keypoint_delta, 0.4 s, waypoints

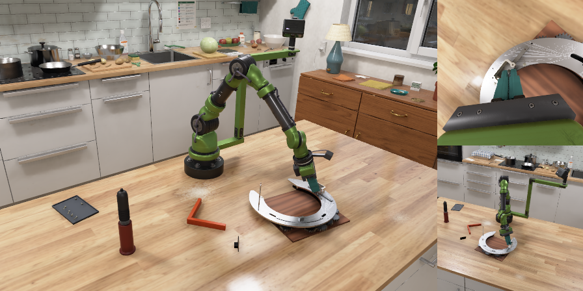R 376 686 1136, 44 90 6, -12 13 -98, 6. Camera 747, 1 42 91, 100 -3 0

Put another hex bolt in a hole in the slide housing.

R500501501500501495501499506
